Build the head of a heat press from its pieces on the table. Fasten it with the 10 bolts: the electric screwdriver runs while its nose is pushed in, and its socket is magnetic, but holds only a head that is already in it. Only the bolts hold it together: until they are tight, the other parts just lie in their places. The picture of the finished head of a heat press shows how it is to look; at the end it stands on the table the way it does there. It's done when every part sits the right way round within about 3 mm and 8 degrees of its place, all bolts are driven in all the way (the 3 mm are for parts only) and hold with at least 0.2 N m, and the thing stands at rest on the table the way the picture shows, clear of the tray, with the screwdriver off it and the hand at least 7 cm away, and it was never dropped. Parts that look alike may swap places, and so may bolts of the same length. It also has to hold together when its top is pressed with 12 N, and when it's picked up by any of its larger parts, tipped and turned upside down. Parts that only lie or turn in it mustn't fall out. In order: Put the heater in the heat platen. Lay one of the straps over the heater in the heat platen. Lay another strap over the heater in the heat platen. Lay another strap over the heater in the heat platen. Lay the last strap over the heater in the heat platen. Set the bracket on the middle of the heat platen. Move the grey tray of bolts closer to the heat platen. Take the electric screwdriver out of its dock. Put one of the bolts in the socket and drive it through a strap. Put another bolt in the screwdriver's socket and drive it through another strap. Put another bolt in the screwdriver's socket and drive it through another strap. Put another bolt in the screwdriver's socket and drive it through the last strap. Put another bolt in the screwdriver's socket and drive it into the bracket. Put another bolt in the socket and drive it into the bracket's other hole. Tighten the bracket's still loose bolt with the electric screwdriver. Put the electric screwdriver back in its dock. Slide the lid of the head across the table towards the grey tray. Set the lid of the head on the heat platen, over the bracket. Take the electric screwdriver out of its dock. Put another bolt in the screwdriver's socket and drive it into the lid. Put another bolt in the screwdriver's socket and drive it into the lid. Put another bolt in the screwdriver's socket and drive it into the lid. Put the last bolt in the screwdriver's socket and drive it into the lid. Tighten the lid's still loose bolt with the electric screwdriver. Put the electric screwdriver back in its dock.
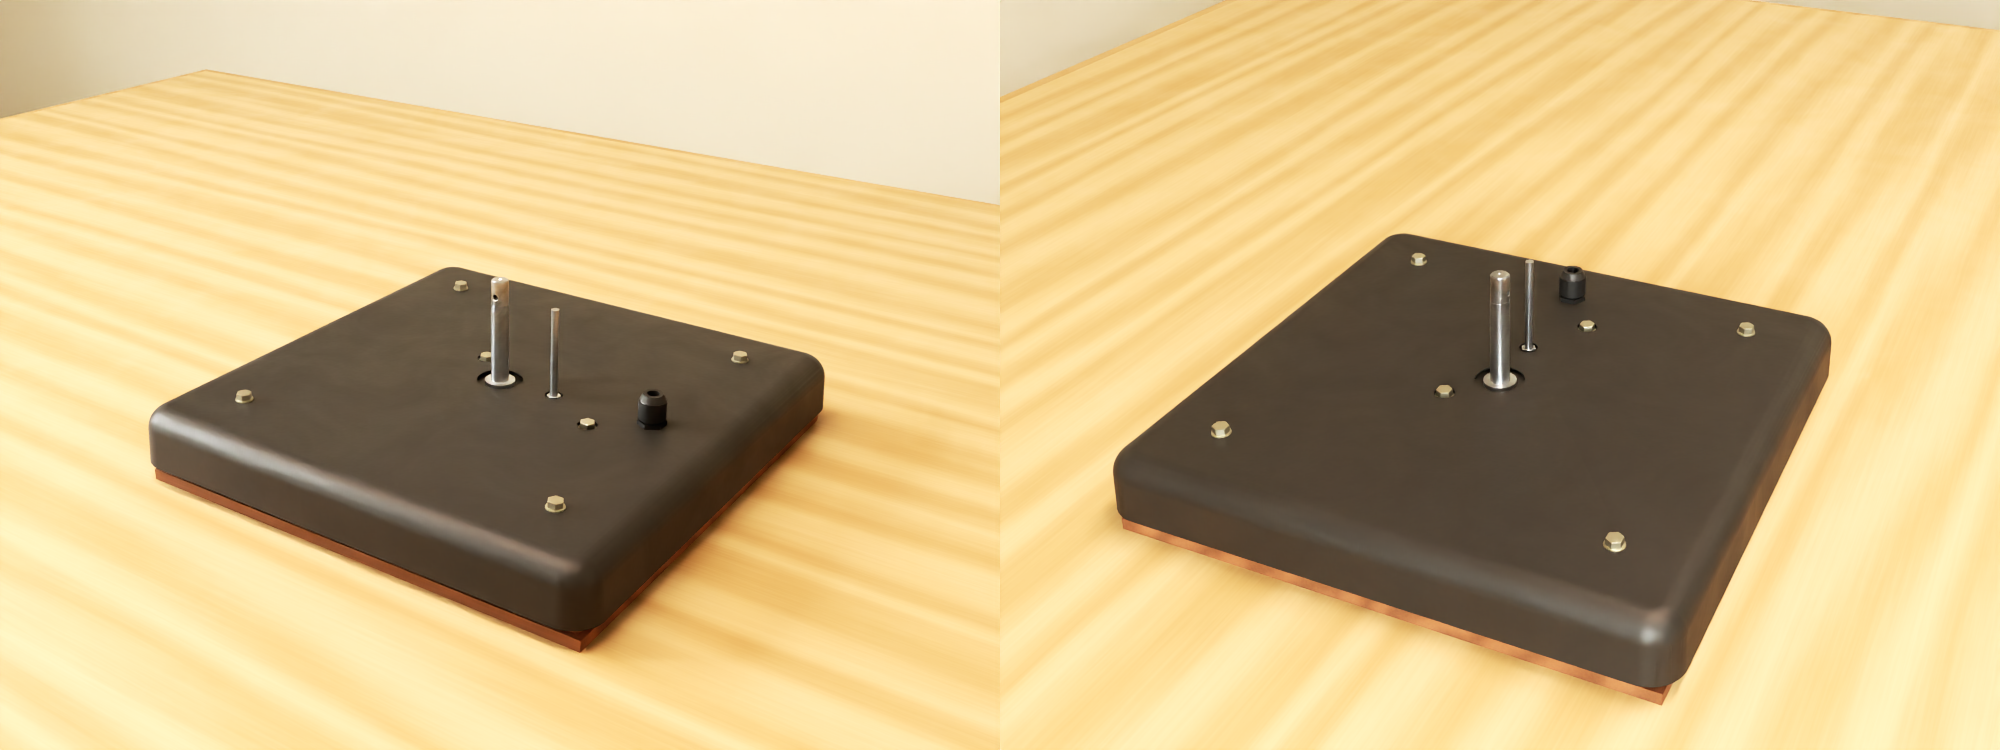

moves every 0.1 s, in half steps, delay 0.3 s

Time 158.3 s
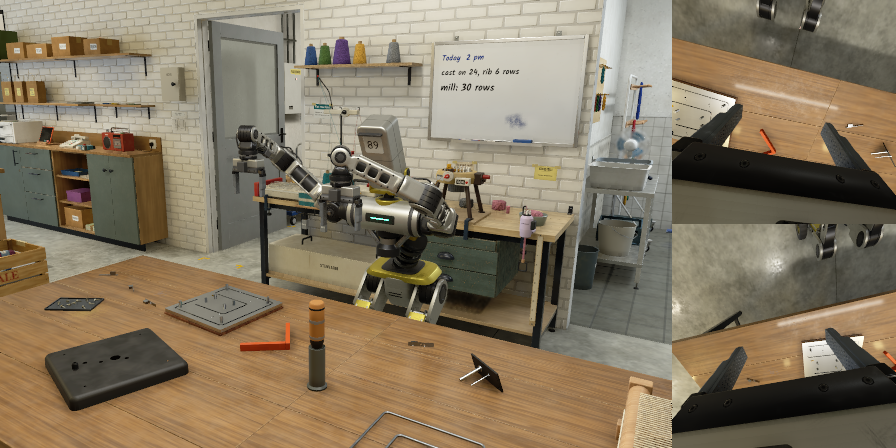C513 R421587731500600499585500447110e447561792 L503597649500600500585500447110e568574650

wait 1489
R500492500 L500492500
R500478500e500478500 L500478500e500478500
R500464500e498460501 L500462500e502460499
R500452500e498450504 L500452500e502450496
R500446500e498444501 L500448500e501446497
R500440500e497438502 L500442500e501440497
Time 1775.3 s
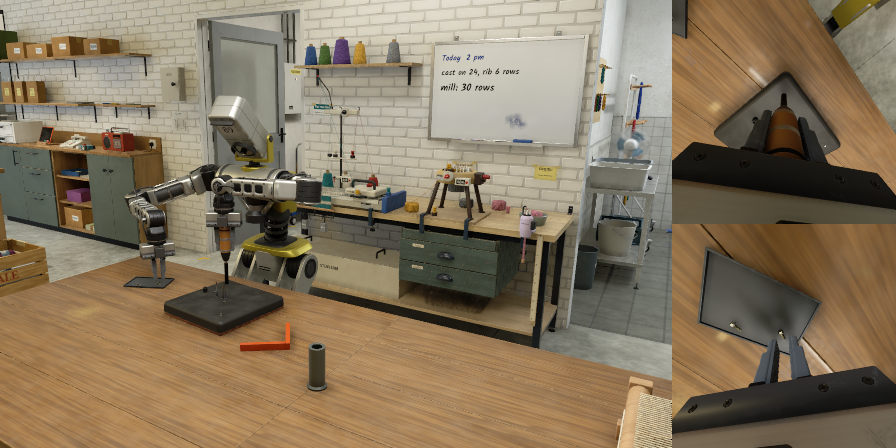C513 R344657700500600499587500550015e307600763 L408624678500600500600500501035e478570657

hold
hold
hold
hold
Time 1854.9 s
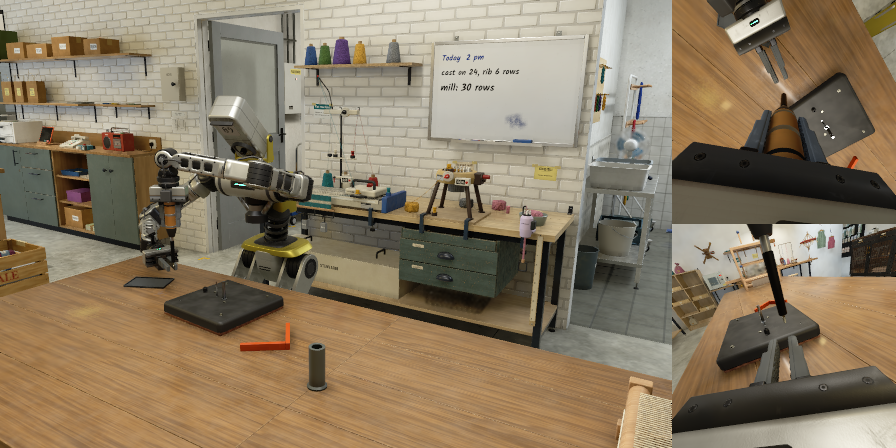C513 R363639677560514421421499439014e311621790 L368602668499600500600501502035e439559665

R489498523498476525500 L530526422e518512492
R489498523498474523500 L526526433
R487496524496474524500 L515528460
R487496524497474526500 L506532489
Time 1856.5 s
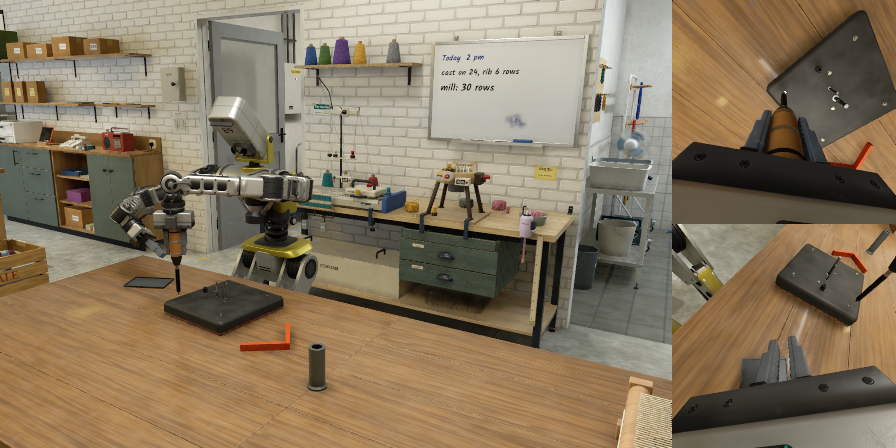C513 R348636702573562471499459409014e303602789 L379616640499600500600501501035e448567660

R482496524497476526500
R482496524496476524500
R481496524498474523500
R481496524498474525500
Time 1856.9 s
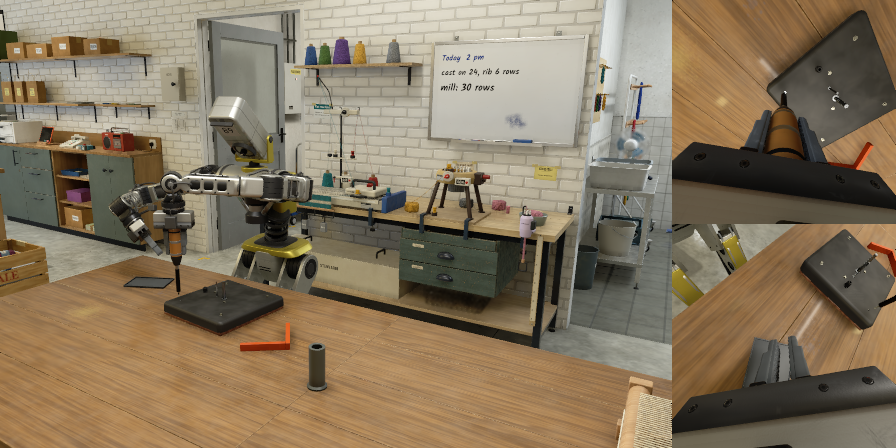C513 R344635707564575483525459412014e302599788 L379615640499600500600501501035e448567660

R481494522497476526500
R481494520496476524500
R481494520498476523500
R480496523498476525500
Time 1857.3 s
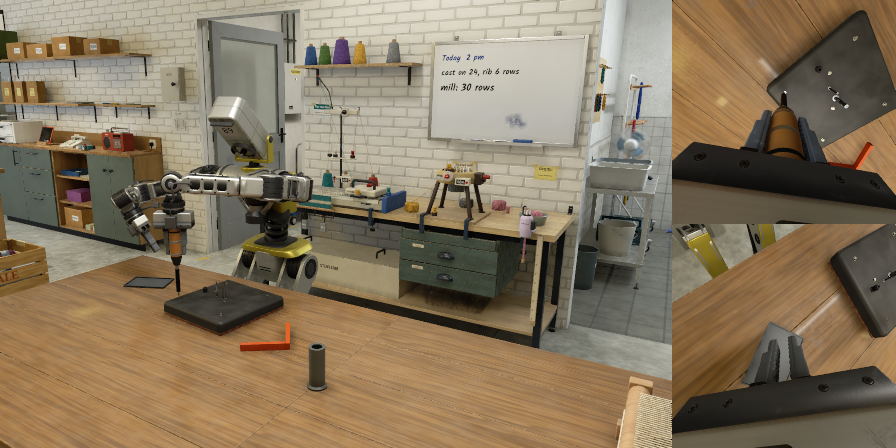C513 R340635712553585491546463419014e301596788 L379615640499600500600501501035e448567660

R480496523497474526500
R481494522497474526500
R481494520498476525500
R479494521498476523500
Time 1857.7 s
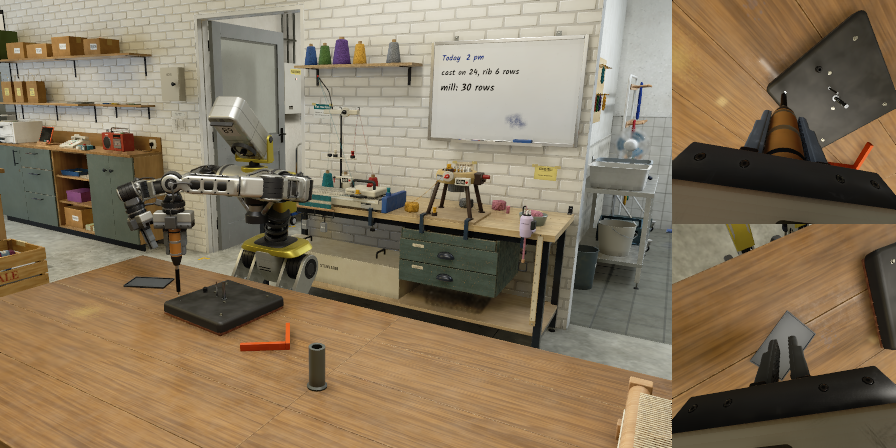C513 R335633717534594498568474432014e300593788 L379616640499600500600501501035e448567660

R479494521496476524500
R478496519498476523500
R483496515499480521500
R487496510498486514500
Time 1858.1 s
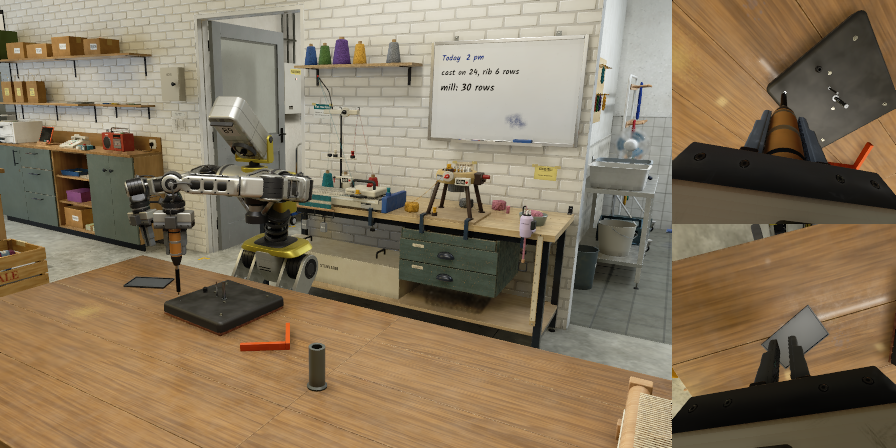C513 R331632722516599500584487447014e300590789 L379616640499600500600501501035e448567660

R494496505499494507500
R499498503501498502500
hold
R500502500
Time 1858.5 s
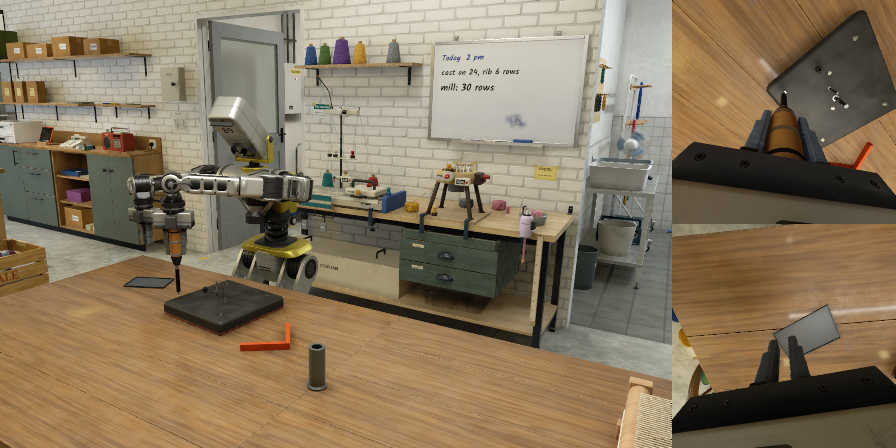C513 R327631725501600500592499461014e300589791 L379616640499600500600501501035e448567660

hold
R500500500
hold
hold
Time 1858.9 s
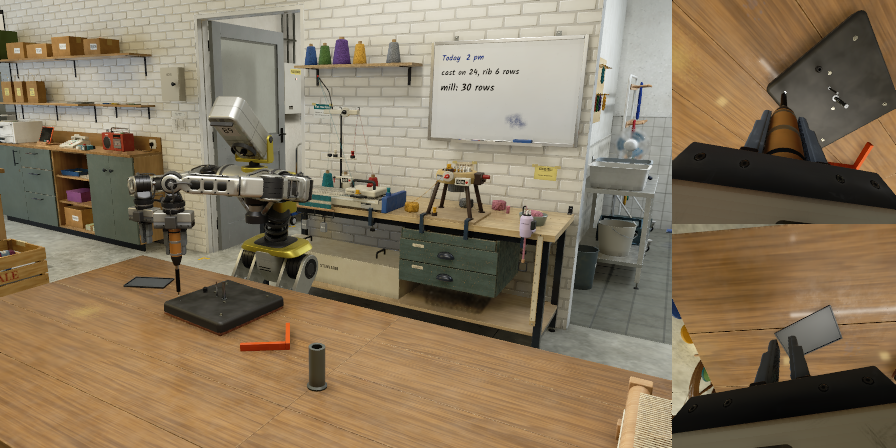C513 R326631725500600500592500462014e300589791 L379615640499600500600501501035e448567660

hold
hold
hold
hold
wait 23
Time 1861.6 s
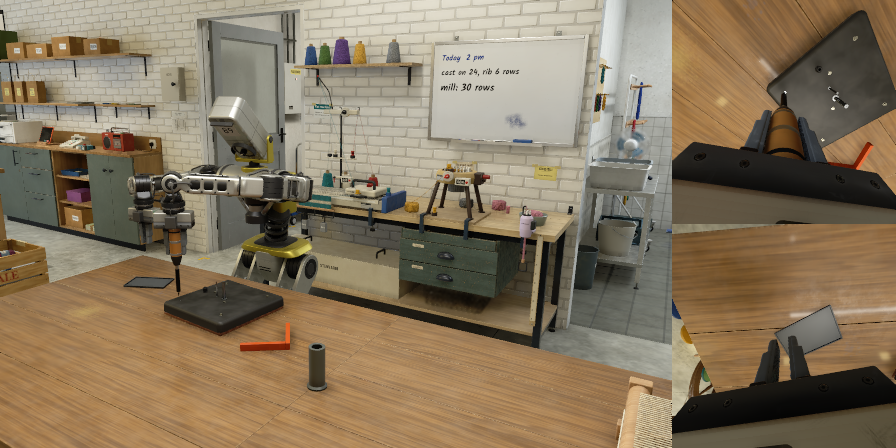C513 R326631725500600500592500462014e300589791 L379615640499600500600501501035e448567660

hold
hold
hold
hold
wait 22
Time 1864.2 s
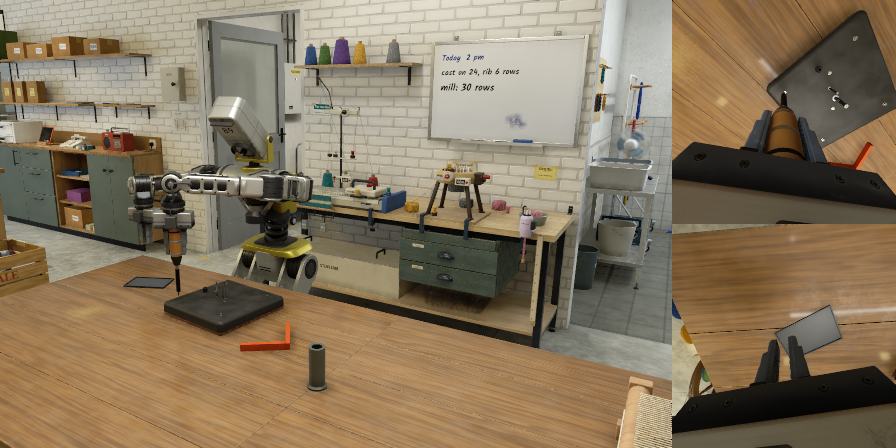C513 R326631725500600500592500462014e300589791 L379615640499600500600501501035e448567660

hold
hold
hold
hold
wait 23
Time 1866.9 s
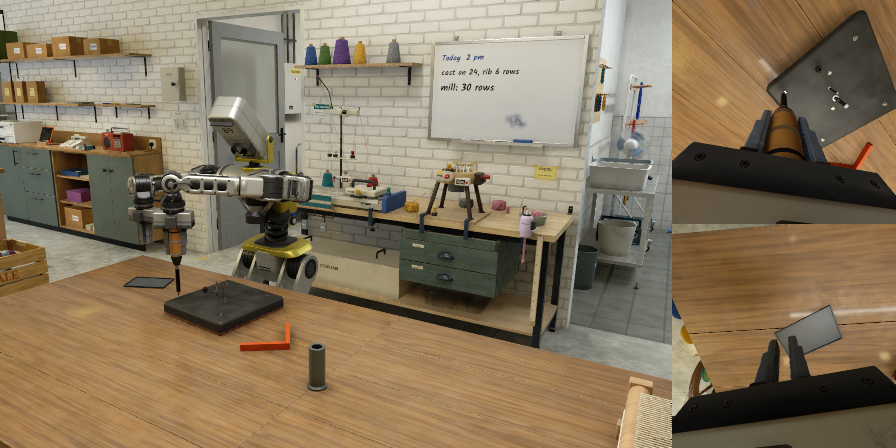C513 R326631725500600500592500462014e300589791 L379615640499600500600501501035e448567660

hold
hold
hold
hold
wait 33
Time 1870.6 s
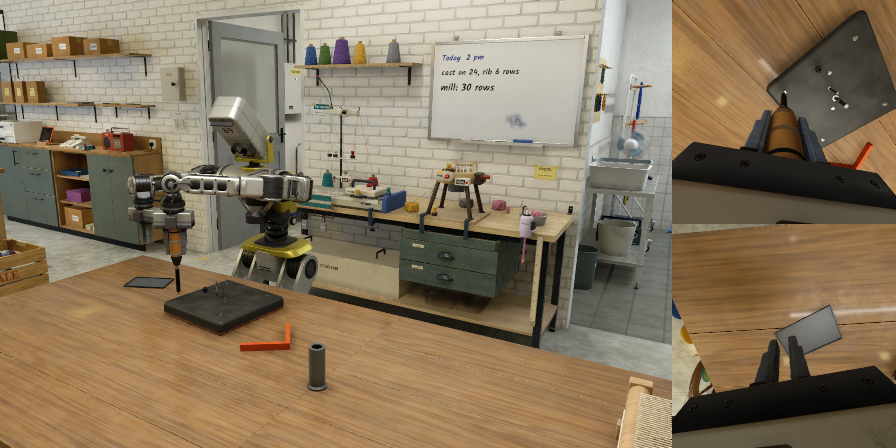C513 R326631725500600500592500462014e300589791 L379615640499600500600501501035e448567660

hold
hold
hold
hold
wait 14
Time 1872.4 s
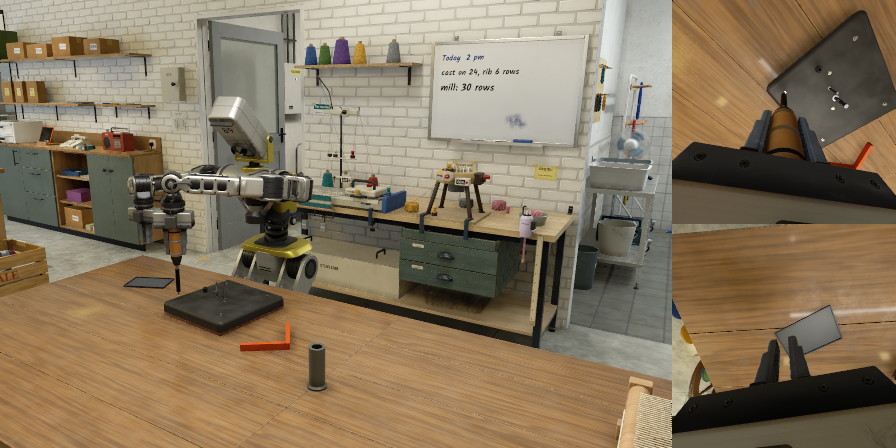C513 R326631725500600500592500462014e300589791 L379615640499600500600501501035e448567660

hold
hold
hold
hold
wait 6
